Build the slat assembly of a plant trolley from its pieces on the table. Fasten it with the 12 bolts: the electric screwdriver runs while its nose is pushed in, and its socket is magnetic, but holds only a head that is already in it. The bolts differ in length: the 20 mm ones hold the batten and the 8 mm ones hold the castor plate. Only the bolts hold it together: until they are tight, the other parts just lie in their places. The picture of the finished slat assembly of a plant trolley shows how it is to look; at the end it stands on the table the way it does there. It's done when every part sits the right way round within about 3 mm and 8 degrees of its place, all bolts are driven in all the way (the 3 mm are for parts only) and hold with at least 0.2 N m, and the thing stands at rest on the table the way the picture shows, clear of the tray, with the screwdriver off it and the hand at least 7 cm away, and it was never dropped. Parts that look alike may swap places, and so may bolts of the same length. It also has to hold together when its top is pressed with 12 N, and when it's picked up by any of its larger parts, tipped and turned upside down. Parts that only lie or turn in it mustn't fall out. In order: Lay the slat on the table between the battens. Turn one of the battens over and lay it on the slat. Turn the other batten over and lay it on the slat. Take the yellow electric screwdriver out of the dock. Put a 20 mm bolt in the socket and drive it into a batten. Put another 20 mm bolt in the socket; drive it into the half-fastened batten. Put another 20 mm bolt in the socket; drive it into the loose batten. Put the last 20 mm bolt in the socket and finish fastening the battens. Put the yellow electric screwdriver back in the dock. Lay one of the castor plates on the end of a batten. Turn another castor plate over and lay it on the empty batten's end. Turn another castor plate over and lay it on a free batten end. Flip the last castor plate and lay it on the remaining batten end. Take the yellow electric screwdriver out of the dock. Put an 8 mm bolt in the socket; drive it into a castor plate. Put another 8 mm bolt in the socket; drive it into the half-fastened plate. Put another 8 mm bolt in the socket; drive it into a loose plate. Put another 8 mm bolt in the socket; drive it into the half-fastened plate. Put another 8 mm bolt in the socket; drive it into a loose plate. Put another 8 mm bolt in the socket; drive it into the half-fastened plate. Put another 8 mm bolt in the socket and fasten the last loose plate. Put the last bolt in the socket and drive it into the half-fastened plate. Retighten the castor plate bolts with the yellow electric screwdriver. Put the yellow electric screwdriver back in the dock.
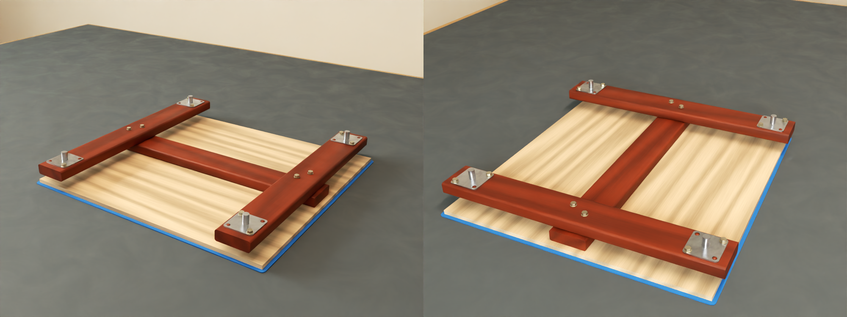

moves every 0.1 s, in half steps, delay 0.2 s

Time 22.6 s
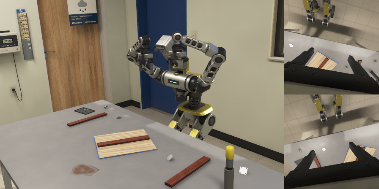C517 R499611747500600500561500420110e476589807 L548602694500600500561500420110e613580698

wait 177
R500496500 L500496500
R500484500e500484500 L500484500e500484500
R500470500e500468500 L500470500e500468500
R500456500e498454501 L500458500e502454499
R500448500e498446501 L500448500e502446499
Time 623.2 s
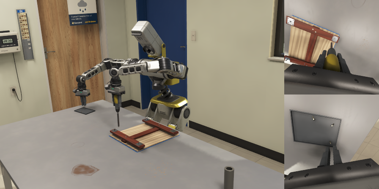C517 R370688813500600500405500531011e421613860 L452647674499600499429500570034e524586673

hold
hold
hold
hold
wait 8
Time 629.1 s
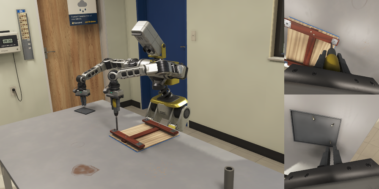C517 R370688813500600500405500531011e421613860 L449652672499600499429500570034e522589673

R495514479500498500500
R492516479
R495514486 L500508500
R498512494
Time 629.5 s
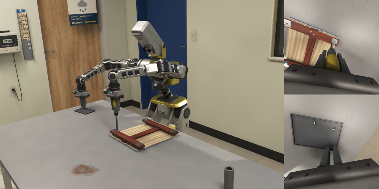C517 R370690810500600500405500531011e420615858 L449652672499600499429500570034e522589673

R499512498
R499510498
R500506500
hold
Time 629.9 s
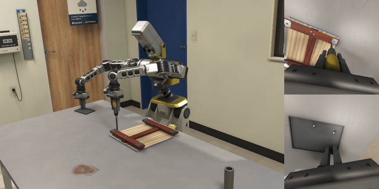C517 R369693809500600500405500531011e419616856 L449652672499600499429500570034e522589673

hold
R500500500500500500496
hold
hold
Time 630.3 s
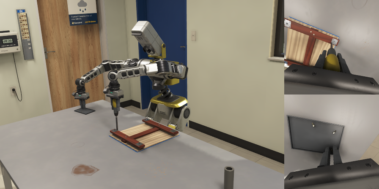C517 R369693809500600500405500531011e419617856 L449652672499600499429500570034e522589673

hold
hold
L500508500
hold
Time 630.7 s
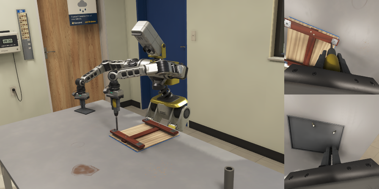C517 R369693809500600500405500531006e419617856 L449652672499600499429500570034e522589673

hold
R499500498 L500510500
R499500496
R499498491
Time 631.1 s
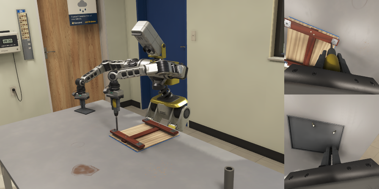C517 R369693809500600500405500531006e419617856 L449652672499600499429500570034e522589673

R497498490
R497500490
R497500490
R498500487e493496490
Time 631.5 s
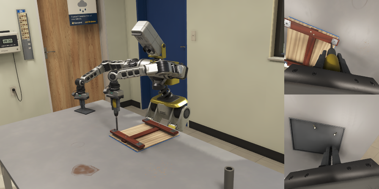C517 R369693807500600500405500531006e418617856 L449652672499600499429500570034e522590673

R497500490
R497500492501500502504
hold
hold
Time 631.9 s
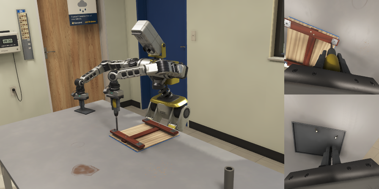C517 R368693805500600500405500531008e417617854 L449652672499600499429500570034e521589673

hold
hold
hold
hold
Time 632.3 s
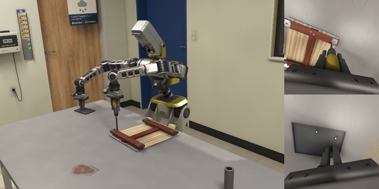C517 R368693805500600500405500531010e417617854 L449653672499600499429500570034e521589673

hold
hold
R500500503
R502500506
